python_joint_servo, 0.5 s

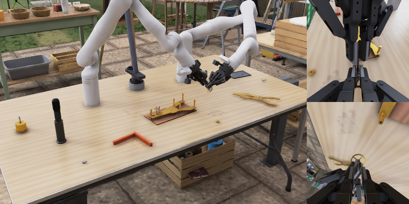R joints 26 39 -25 99 -26 15 93, 445 173 163, 13 61 -78, -91 -25 -34, 15. L joints -53 65 -65 103 6 51 97, 454 216 138, -14 -78 -61, -99 17 1, 6. Camera 1775 -952 876, -77 47 -44, 52 85 -1
right.servo_j([0.454, 0.676, -0.438, 1.720, -0.448, 0.259, 1.622])
right.gripper.move(0.015)
left.servo_j([-0.921, 1.133, -1.137, 1.806, 0.110, 0.885, 1.697])
left.gripper.move(0.006)

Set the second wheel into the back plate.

right.servo_j([0.461, 0.694, -0.436, 1.714, -0.445, 0.244, 1.622])
left.gripper.move(0.000)
